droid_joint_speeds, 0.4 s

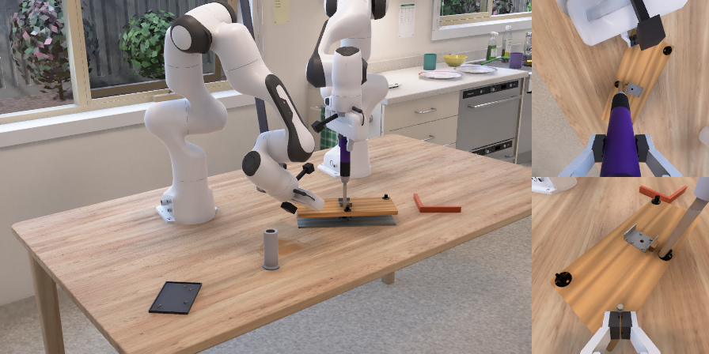R joints -26 16 48 155 90 36 18, 370 -131 80, -7 76 -64, 100 9 0, 2. L joints 30 3 16 126 0 51 -58, 431 -30 263, -1 0 -100, -97 26 1, 30. Camera 1763 -1279 768, -77 55 -31, 59 81 -2

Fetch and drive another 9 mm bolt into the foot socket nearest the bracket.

[0.05, 0.13, -0.03, -0.05, 0.06, -0.08, -0.09, 1.00, 0.00, -0.02, 0.00, 0.00, 0.01, 0.02, -0.01, 1.00]
